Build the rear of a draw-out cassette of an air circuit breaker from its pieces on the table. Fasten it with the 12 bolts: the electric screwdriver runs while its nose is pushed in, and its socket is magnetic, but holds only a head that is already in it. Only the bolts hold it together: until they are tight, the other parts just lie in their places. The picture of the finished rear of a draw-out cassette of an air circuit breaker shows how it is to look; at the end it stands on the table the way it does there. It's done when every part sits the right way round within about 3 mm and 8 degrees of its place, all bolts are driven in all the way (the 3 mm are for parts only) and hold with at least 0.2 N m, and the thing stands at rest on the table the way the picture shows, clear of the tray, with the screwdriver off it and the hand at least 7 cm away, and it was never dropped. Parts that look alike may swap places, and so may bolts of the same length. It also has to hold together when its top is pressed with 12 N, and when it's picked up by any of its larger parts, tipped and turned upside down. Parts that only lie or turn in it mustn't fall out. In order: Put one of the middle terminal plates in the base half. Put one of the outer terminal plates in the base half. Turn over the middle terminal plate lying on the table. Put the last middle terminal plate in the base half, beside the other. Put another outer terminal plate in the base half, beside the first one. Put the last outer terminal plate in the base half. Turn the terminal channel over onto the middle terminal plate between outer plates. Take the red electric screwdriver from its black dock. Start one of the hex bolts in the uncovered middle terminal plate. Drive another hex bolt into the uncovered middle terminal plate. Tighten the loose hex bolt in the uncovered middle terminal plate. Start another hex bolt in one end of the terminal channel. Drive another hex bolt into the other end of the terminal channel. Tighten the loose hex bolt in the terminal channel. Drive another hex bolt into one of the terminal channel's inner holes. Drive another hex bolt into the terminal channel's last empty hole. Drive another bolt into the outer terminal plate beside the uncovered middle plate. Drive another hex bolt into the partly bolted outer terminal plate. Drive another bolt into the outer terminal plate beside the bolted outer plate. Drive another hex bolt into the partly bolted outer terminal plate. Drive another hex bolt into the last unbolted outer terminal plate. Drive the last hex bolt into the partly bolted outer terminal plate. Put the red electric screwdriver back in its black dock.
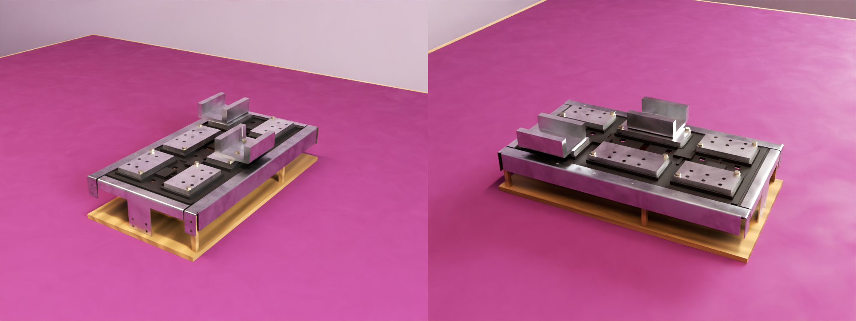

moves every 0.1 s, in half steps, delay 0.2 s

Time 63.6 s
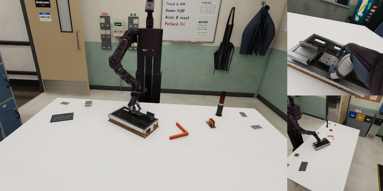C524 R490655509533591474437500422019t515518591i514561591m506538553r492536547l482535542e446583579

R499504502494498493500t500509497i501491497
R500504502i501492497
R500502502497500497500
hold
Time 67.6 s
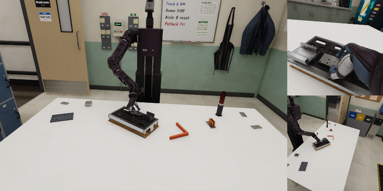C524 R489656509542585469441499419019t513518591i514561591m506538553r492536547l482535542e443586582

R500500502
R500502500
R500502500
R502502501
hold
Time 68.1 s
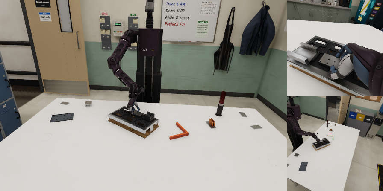C524 R489657509542585469441500419019t513518591i514561591m506538553r492536547l482535542e443586583

R502502501
hold
R502498501t501509497
hold
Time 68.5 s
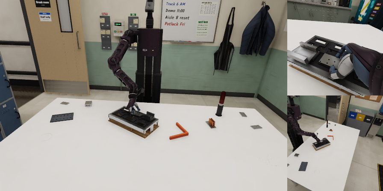C524 R489657509542585469441500419019t513518591i514561591m506538553r492536547l482535542e443586583

R500498502
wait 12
Rt500508498i501493498
Rt500503499i500497499
Rt500499500i500501500
Rt500497500i500503500
Rt499495501i499505500
Rt499495500i499505500m500499503r500499503l500499502
Rm500499506r500498505l500499504
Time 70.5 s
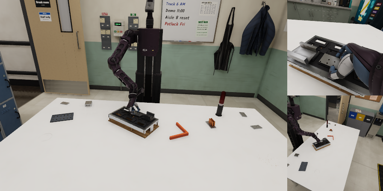C524 R489657509542585469441500419021t513516591i514562591m506538553r492536547l482535542e443586583

Rm500499507r500498505l500499505
Rm500500505r500499505l500499504
Rm500500504r500500502l500499503
Rr500500503l500499502
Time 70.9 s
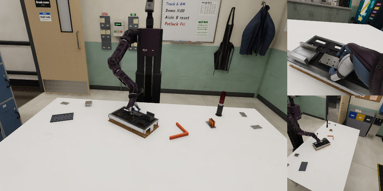C524 R489657509542585469441500419026t513512591i513566591m506536559r492534552l482534547e443586583

hold
Rr500500503l500500501
Rr500500501
hold
R502500501r500500499
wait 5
Rr500500499
hold
hold
hold
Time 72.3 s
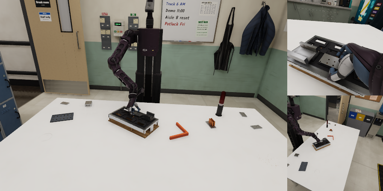C524 R489657509542585469441500419026t513512591i513566591m506537562r492534555l482533550e443586583

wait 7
Rr501500500
hold
hold
hold
hold
hold
Rr499500501
hold
hold
hold
hold
hold
Rr500501500
hold
hold
hold
hold
hold
Rr500499500
hold
hold
Rr501500499
hold
hold
hold
hold
Rr499500500
hold
hold
hold
hold
Rr500500501
hold
hold
hold
hold
hold
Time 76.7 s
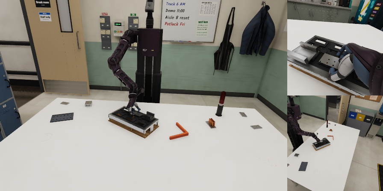C524 R489657509542585469441500419026t513512591i513566591m506537562r492534556l482533550e443586583

hold
hold
hold
Rr501500500
hold
hold
hold
hold
hold
Rr499500499
hold
hold
hold
hold
hold
Rr500501500
hold
hold
hold
Rr501500501
hold
hold
Rr500499500
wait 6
R502494501r499500500
R502486501
R502476501
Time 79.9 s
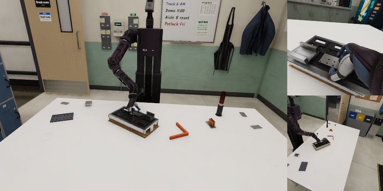C524 R489657509542585469441500419026t513512591i513566591m506537562r492533556l482533550e443586583

R502468501
R502464501
R502460501
R502462500
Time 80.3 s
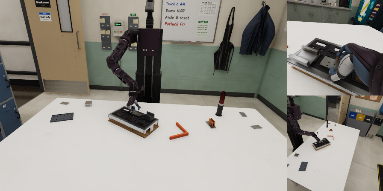C524 R489652509542585469441500420026t513512591i513566591m506537562r491533556l482533550e441584583

R500468500
R502480501
hold
hold
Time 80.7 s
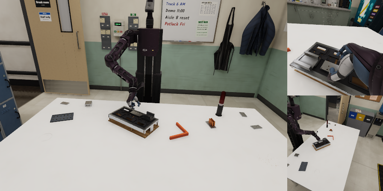C524 R489645509542585469441500419026t513512591i513566591m506537562r491533556l482533550e438581582

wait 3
B500498500
B502490500
R500498502 B504478501
B506466501
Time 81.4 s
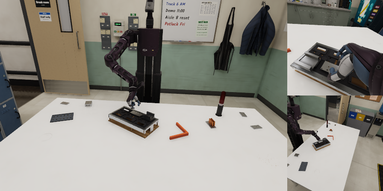C524 R489645509542585469441500419026t513512591i513566591m506537562r491533556l482533550e437581582

B508456501
B509449501
B510444502
B510442502
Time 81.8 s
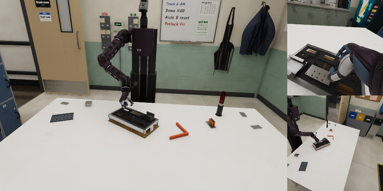C524 R474645508542585469441500419026t513512591i513566591m506537562r491533556l482533550e424581580

B510443502
B510446501
B509454501
B507462501
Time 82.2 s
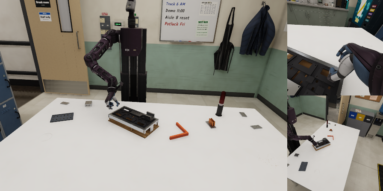C524 R450645505543585469441500419026t513512591i513566591m506537562r491533556l482533550e400581578

B505474501
R507498503500500502500 B503485501
hold
hold
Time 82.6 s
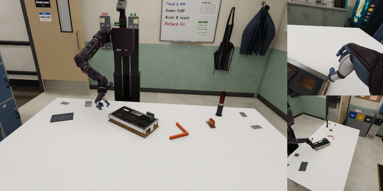C524 R436645504543585469442500419026t513512591i513566591m506537562r491533556l482533550e384581576

hold
hold
hold
hold
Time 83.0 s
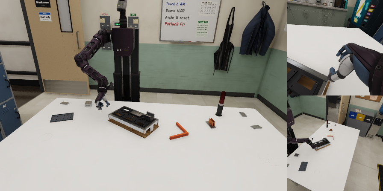C524 R436645504542585470442500419026t513512591i513566591m506537562r491533556l482533550e383581575

hold
hold
hold
hold
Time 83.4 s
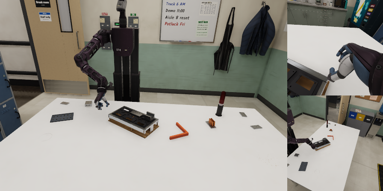C524 R436645504542585470442500419026t513512591i513566591m506537562r491533556l482533550e383581575

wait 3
R497500505500498502500t500498500i500502500
R488502509500496502500
R475502516499492504500
R460504522500486508500
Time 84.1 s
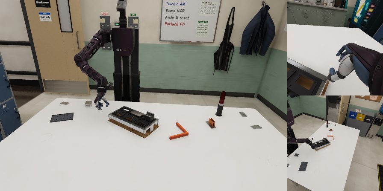C524 R435645504542586470442500418028t513511591i513567591m506537562r491533556l482533550e383580575

R441504530498480511500
R427504540499476513500e436474534
R417508550500472516500
R414506555500470516500
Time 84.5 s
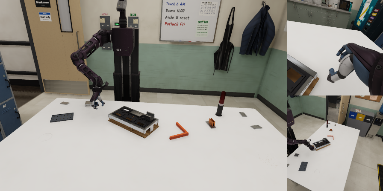C524 R425646509540588474452496413029t513511591i513568591m506537562r491533556l482533550e375579579

R415506557500470516500
R411508556500470516500e441466553
R408510555500470516500
R407512551500470516500
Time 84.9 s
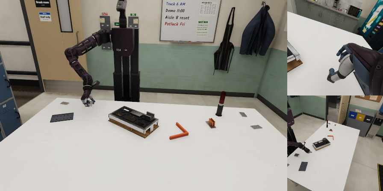C524 R407648519534592481471491405029t513510591i513568591m506537562r491533556l482533550e362573589

R405510551500470516500
R405506549500470518500
R403506552500470518500
R404508554500470516500
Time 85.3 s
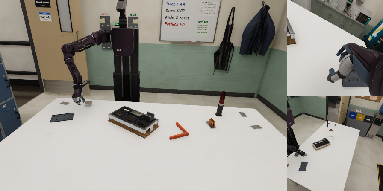C524 R388650530526596487493488401029t513510591i513568591m506537562r491533556l482533550e352567600

R404510554500468516500
R410506552500470516500
R409506550500470518500
R411508548500470518500
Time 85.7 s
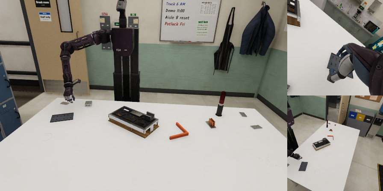C524 R368652540517598491516488402029t513510591i513568591m506537562r491533556l482533550e346564611

R410512546500470516500
R410510546500470516500
R413510547500470516500
R416510547500472516500
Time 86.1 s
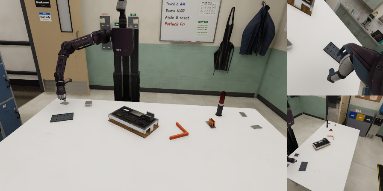C524 R349654550507600493538491408029t513510591i513568591m506537562r491533556l482533550e345564618

R426510542499474515500
R438508533499478513500
R451506526500484510500
R465504518500488508500
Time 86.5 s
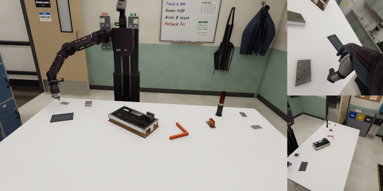C524 R332656559497600493556495417029t513510591i513568591m506537562r491533556l482533550e345567619

R480502511501492506500
hold
R500500500
hold
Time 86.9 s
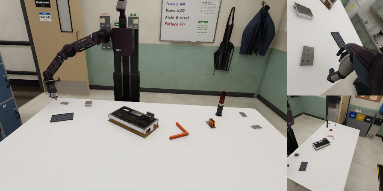C524 R325657562493599492562498422029t513510591i513568591m506537562r491533556l482533550e347570618

hold
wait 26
R504500501500504498500
R505500503500508498500
R508502506501512494500
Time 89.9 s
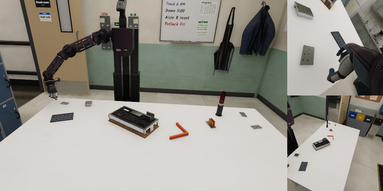C524 R325657562493599493562499422029t513510591i513568591m506537562r491533556l482533550e347571617

R508504508502516491500
R512508509503522487500
R513510511503528485500
R515512513503532485500
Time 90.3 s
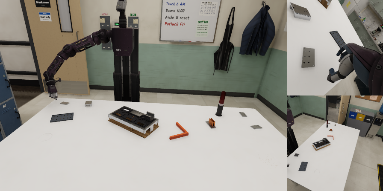C524 R326657563497600494556496417029t513510591i513568591m506537562r491533556l482533550e347571619

R516510515504534483500
R518510514504534483500
R518512514504534483500
R520512516502534483500
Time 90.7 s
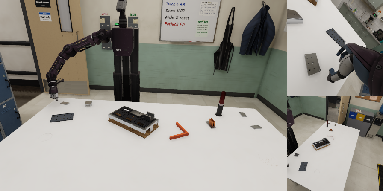C524 R329660565507600496536494407029t513510591i513568591m506537562r491533556l482533550e346571622

R518512516502534481500
R518512516504534481500
R518512514504534483500
R518510514504534483500
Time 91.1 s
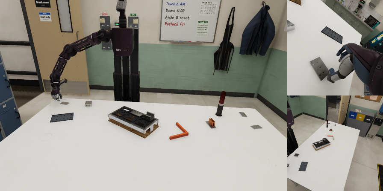C524 R332663569518598495512493401029t513510591i513568591m506537562r491533556l482533550e346571626

R518510514502534483500
R516510515502530483500
R515510513503526485500
R512512509502520489500
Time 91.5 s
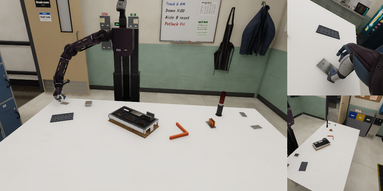C524 R335665571529595492487495401029t513510591i513568591m506537562r491533556l482533550e346571630

R510514506501514494500
R505518505
R505518503
R504514501
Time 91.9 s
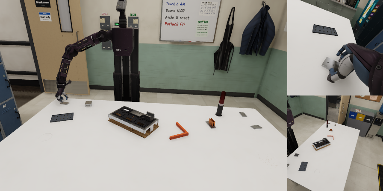C524 R338668574536593488472498404029t513510591i513568591m506537562r491533556l482533550e346573632

hold
hold
hold
hold
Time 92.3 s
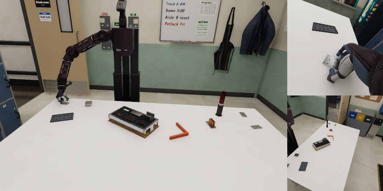C524 R338671574536593488471498404029t513510591i513568591m506537562r491533556l482533550e347576631

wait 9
R502500500502502500500
R502504500
R501506498
R501508498
R501506498
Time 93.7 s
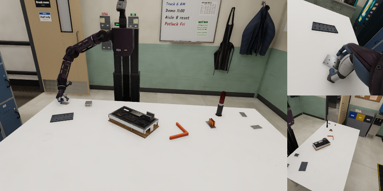C524 R338671574536593488471499404029t513510591i513568591m506537562r491533556l482533550e348576631

R502506500
R502504500
R502504500
R502506500
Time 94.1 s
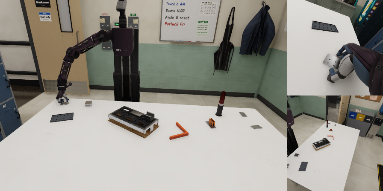C524 R338673574536593488471499404029t513510591i513568591m506537562r491533556l482533550e348577630

R502498500
hold
hold
hold
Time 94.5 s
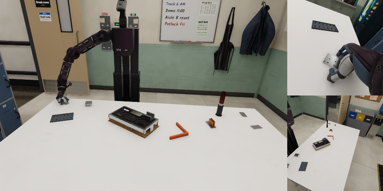C524 R338673574536593488471499404029t513510591i513568591m506537562r491533556l482533550e349578630

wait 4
R504500501
R504502501
R504504501
hold
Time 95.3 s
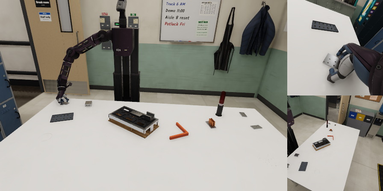C524 R338673574536593488471499404029t513510591i513568591m506537562r491533556l482533550e349578630

R502498500t500499500
hold
hold
hold
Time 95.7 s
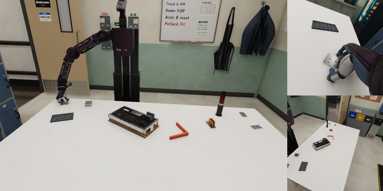C524 R338673574536593489471499404029t513510591i513568591m506537562r491533556l482533550e349578630

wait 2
Rt500501500i500499500r501500500
Rt500504500
Rt500505499i500495499r500501499
Rt501510498i502489497m500500498r500500498l501500498
Rt501515496i502484495m500500497r500500497
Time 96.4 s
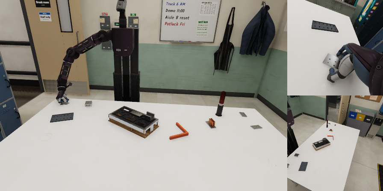C524 R338673574536593488471499404027t513512591i513567591m506537562r492533556l482533550e349578630

Rt501513497l501500498
Rt501507499i501493499m500500497r500500498l501500498
Rt501511497i502489497r500500498l500500498
Rt501513496i502488496m500500497r500500498l500500498
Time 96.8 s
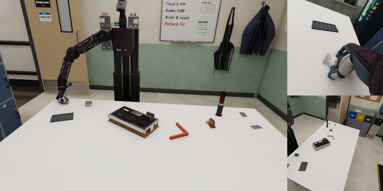C524 R338673574536593488471499404019t513517590i514561590m506537559r492534553l483533548e349578630

Rr500500498l500500498
Rt501516495i502485495m500500497r500500498
Rr500500498l500500498
Rm500500498r500501498l500501498
Rm500501498
